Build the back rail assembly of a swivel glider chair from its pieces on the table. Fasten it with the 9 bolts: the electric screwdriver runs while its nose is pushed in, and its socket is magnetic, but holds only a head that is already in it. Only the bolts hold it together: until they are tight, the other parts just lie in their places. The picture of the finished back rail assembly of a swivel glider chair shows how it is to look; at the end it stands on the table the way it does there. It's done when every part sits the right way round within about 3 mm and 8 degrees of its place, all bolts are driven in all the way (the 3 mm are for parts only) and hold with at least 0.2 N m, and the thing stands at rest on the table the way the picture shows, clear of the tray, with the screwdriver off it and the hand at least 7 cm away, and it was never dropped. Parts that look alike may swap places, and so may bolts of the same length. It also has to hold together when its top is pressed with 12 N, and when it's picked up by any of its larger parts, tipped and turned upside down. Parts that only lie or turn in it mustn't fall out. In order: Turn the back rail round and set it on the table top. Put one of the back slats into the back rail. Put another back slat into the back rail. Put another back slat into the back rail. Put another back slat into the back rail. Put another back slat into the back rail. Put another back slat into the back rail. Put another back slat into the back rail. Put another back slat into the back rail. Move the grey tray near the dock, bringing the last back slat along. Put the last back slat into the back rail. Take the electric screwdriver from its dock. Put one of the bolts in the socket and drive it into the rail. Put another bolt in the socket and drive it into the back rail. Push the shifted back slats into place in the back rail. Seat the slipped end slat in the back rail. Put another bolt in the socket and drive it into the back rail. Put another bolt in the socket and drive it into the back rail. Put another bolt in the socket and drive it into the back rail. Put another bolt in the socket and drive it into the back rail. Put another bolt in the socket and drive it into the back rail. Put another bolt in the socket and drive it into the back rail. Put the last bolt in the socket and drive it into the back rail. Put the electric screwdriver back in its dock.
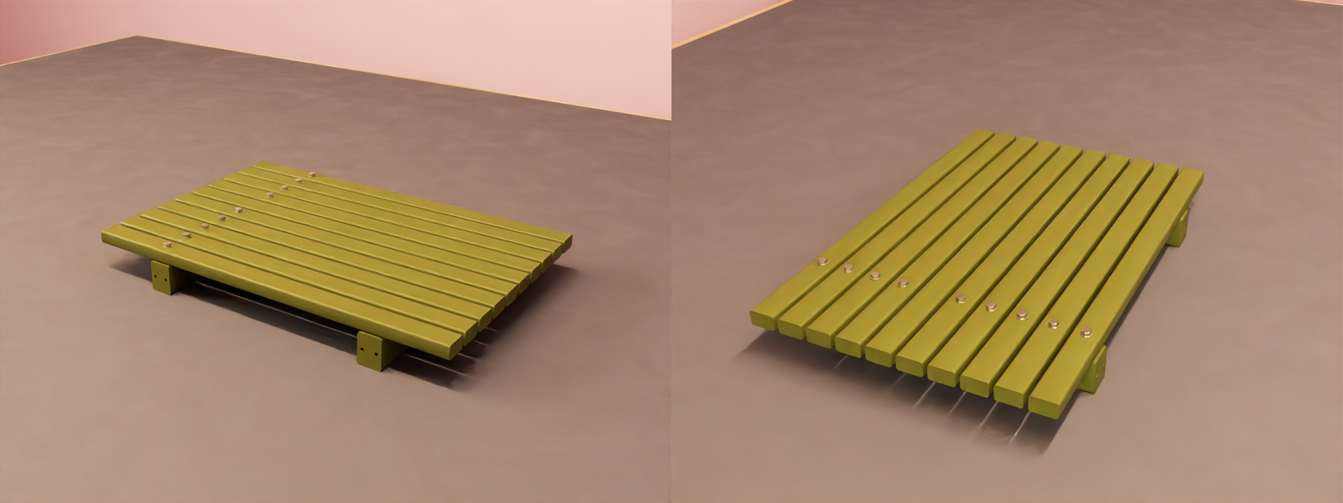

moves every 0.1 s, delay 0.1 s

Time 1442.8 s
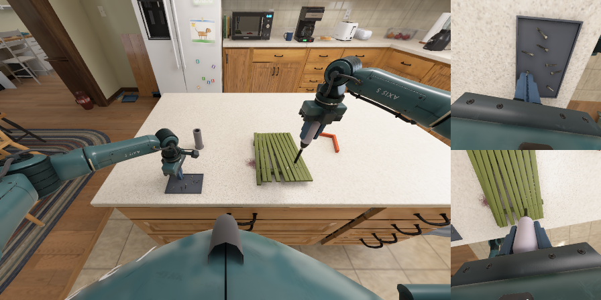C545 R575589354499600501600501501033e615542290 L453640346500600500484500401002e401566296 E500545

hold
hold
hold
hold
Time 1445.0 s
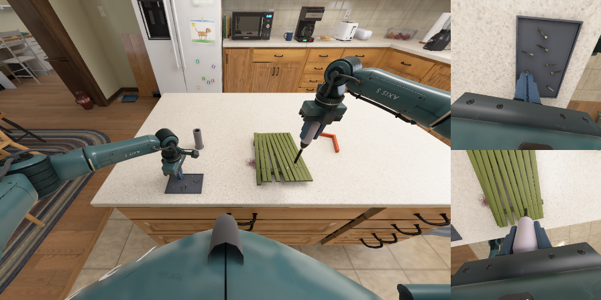C545 R575589354499600501600501501033e615542290 L453640346500600500484500401002e401566296 E500545

hold
hold
hold
hold
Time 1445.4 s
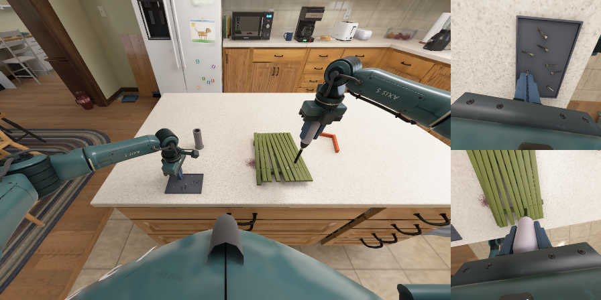C545 R575589354499600501600501501033e615542290 L453640346500600500484500401002e401566296 E500545

hold
hold
hold
hold
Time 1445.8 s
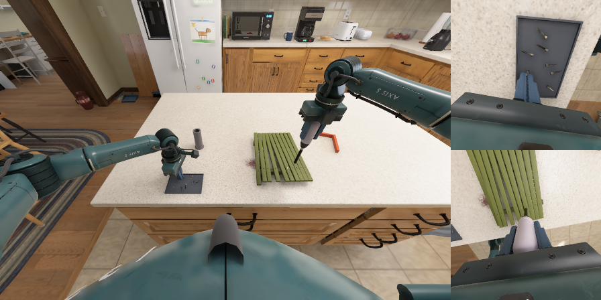C545 R575589354499600501600501501033e615542290 L453640346500600500484500401002e401566296 E500545

hold
hold
hold
hold
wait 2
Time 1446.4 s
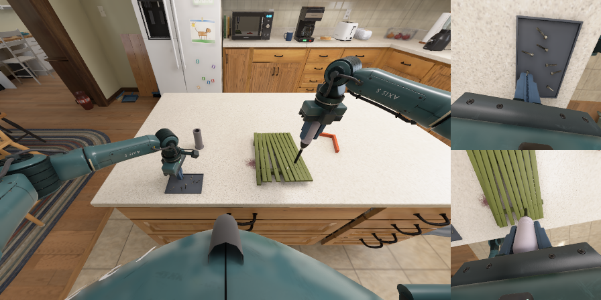C545 R575589354499600501600501501033e615542290 L453640346500600500484500401002e401566296 E500545

hold
hold
R499499500 L500501501501500500514
R493497499 L500501501501500500508
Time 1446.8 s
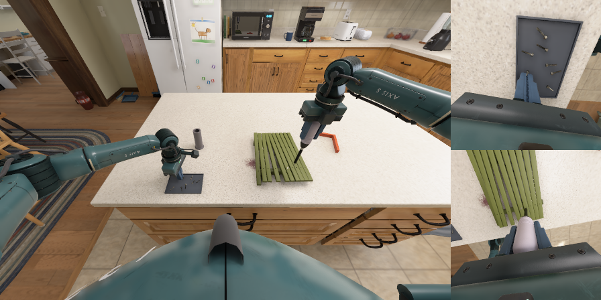C545 R575589354499600501600501501033e615542290 L453640346500600500484500401002e401566296 E500545

R486495497 L500500500500500500510
R477493495 L501492499
R471492493 L505482499500500498500
R468491492 L521479498499499488500
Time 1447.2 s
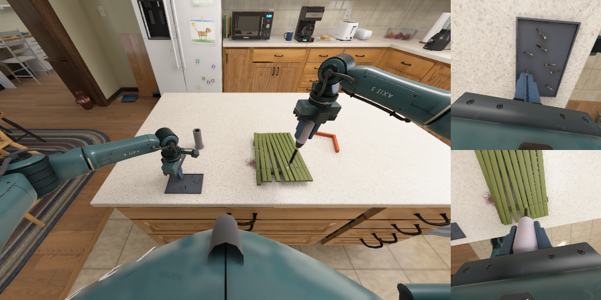C545 R568587352499600501600501501033e613541292 L454637346500600500484500401006e400565295 E500545

R467490491 L539482497498499478500
R465489490 L550487497497498471500
R465489490499500500500 L555491496497498467500
R465490491 L557491496497498466500
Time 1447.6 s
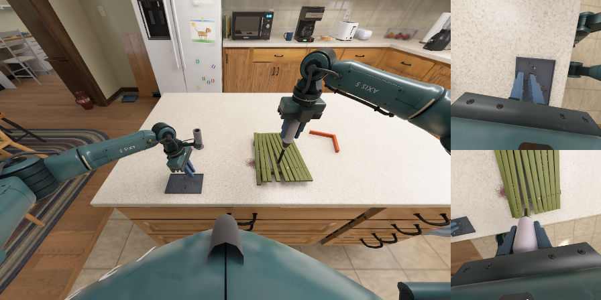C545 R551582348499600501600501500033e606539298 L474630345539592497487502401012e400569293 E500545

R466491493e482492513 L557489497497498466500
R465491492 L555488497497498466505e512532492
R464491491e479493512 L554489496497498466500
R466492491 L555490496496498466500
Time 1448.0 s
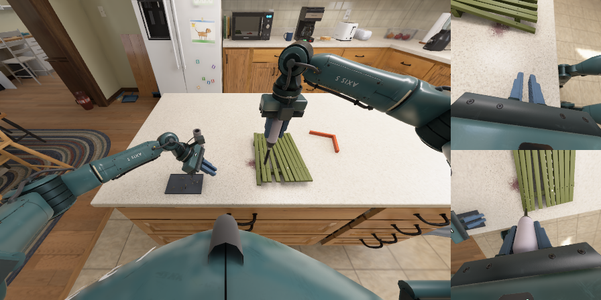C545 R538579345499600500600501500033e600537302 L495625344574567495490503401016e403577291 E500545

R469490493 L555487497497497466497
R476493494500500500500 L552489496497497467500
R483495495 L547489496497498469500
R491497497 L538491497498498475500
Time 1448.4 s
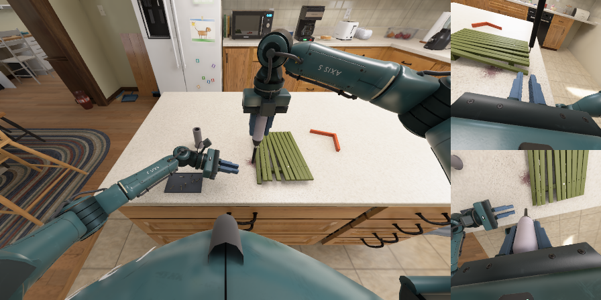C545 R526574342500600500600500500033e592533306 L517619342597523495495501400014e416593286 E500545

L527494498499498481500
L514497499499499489500
hold
hold
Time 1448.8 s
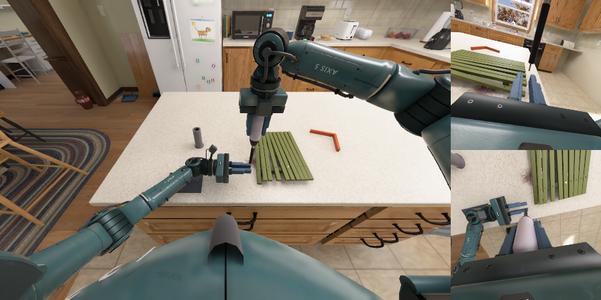C545 R525574341500600500600500500033e590533307 L527616341600500497497500400014e430602282 E500545

hold
hold
hold
hold
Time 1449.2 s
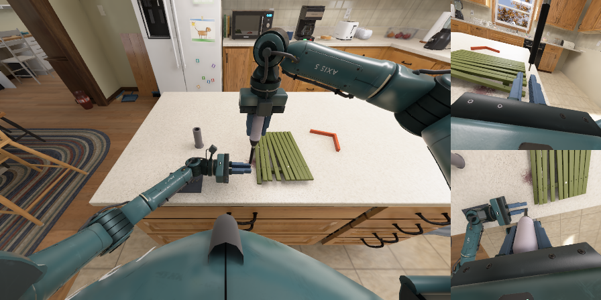C545 R525574341500600500600500500033e590533307 L527616341600500497497500400014e430602282 E500545

hold
hold
hold
hold
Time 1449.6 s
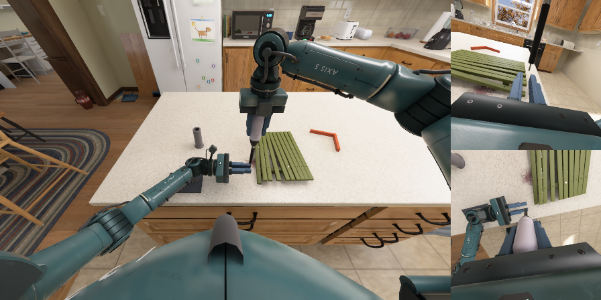C545 R525574341500600500600500500033e590533307 L527616341600500497497500400014e430602282 E500545

hold
hold
hold
hold
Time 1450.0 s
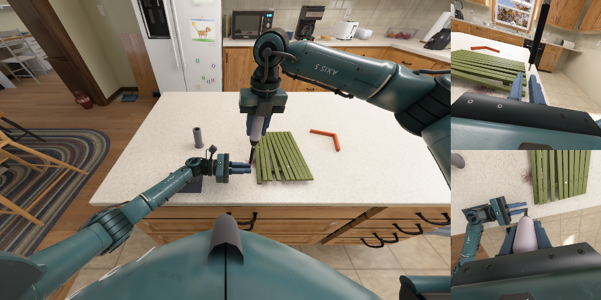C545 R525574342500600500600500500033e590533307 L527616341600500497497500400014e430602282 E500545

hold
hold
hold
hold
hold
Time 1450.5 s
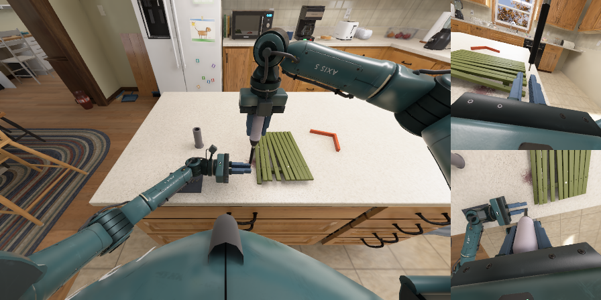C545 R525574342500600500600500500033e590533307 L527616341600500497497500400014e430602282 E500545

hold
hold
hold
hold
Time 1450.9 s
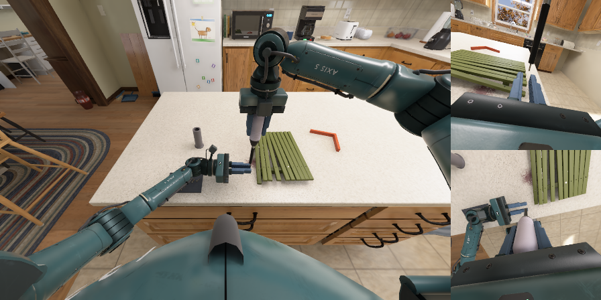C545 R525574342500600500600500500033e590533307 L527616341600500497497500400014e430602282 E500545

hold
hold
hold
hold
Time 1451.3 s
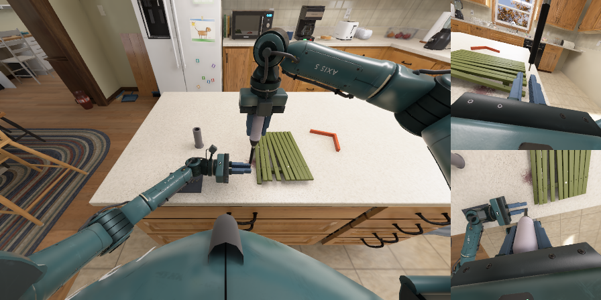C545 R525574342500600500600500500033e590533307 L527616341600500497497500400014e430602282 E500545

hold
hold
hold
hold
hold
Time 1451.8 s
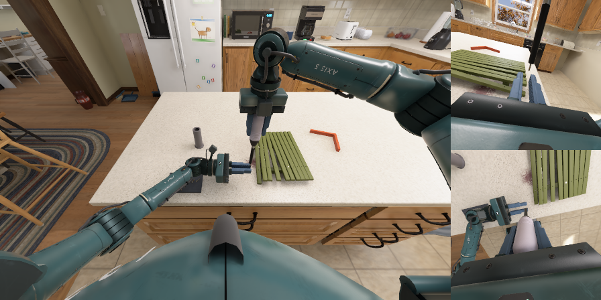C545 R525574342500600500600500500033e590533307 L527616341600500497497500400014e430602282 E500545

hold
hold
hold
hold
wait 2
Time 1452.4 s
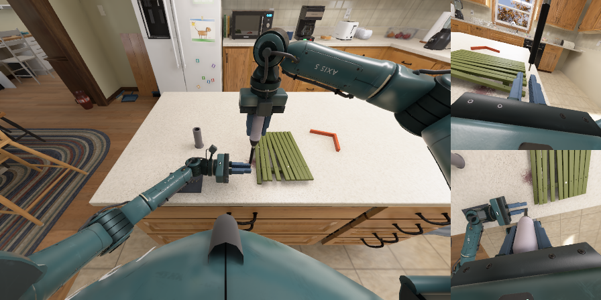C545 R525574342500600500600500500033e590533307 L527616341600500497497500400014e430602282 E500545

hold
hold
hold
hold
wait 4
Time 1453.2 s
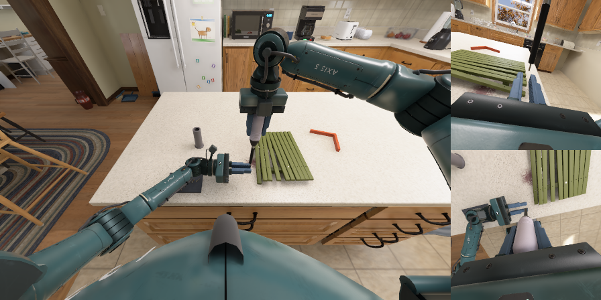C545 R525574342500600500600500500033e590533307 L527616341600500497497500400014e430602282 E500545

hold
R500501500
R500507501
R499511501
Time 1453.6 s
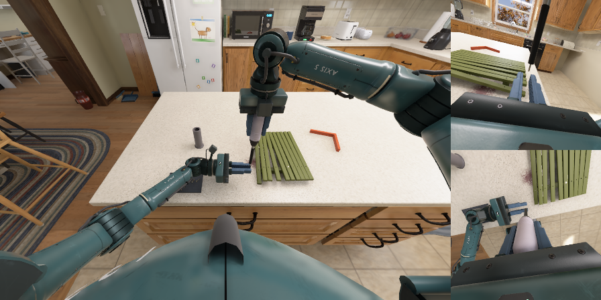C545 R525576342500600500600500500033e590534307 L527616341600500497497500400014e430602282 E500545

R499512501
R499509500
hold
hold
